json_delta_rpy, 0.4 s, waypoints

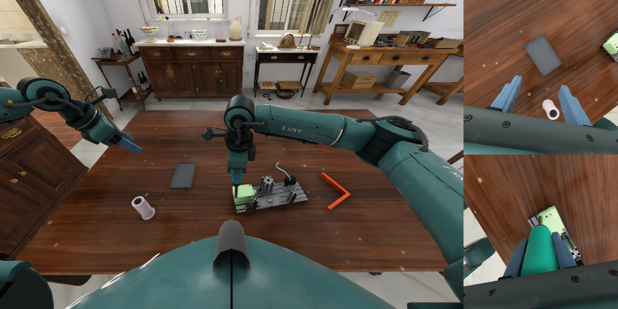R 407 -17 202, 0 0 -100, 100 -9 0, 36. L 480 315 259, 30 -30 -91, -71 -71 0, 60. Base. Head 0 45. Camera 111 0 583, 71 0 -71, 0 -100 0

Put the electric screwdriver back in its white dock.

{"right": {"position": {"x": -0.2, "y": 0.8, "z": 44.2}, "grip": 0.00}, "left": {"position": {"x": -0.1, "y": -0.1, "z": 0.1}}}
